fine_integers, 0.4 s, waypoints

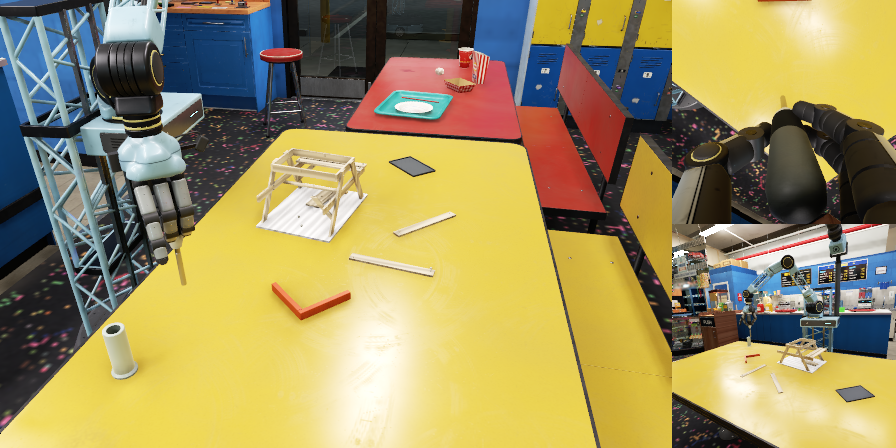R 403 -562 267, 4 -2 -100, 61 -79 4, 24, tips 0 -22 175, 30 18 178, 0 25 178, -30 95 177. Base. Camera 825 -1326 729, -12 86 -49, 99 14 -1
40340,-56192,26719,29423,9943,433,2370,0,-2176,17508,3034,1798,17756,0,2524,17762,-3034,9470,17652,0,0,0

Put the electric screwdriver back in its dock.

30682,-66718,25868,30457,5610,348,919,0,98,16542,3034,-121,16947,0,380,16964,-3034,9439,17665,3,9,0
